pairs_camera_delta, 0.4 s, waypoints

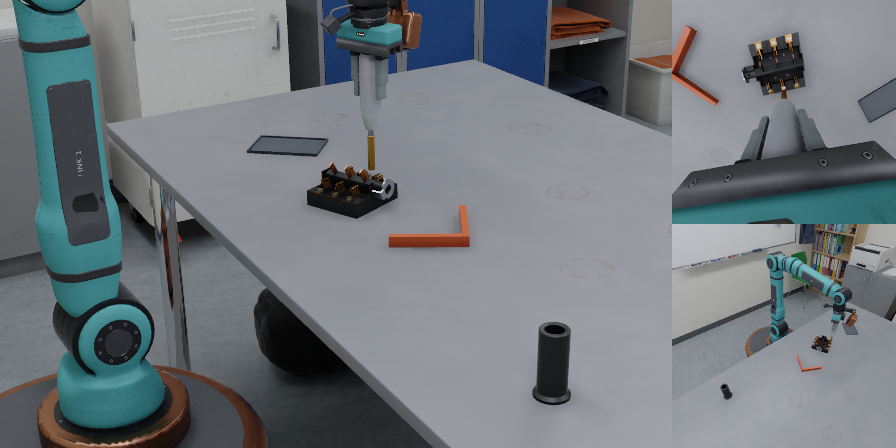R 60 -237 1981, 3 91 40, -78 -23 58, 37. Base. Camera 764, -3 -92 -40

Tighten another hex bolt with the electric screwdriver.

position x=-4 y=+7 z=-3 rotation rx=-0.1 ry=+0.0 rz=+0.1 grip=-37
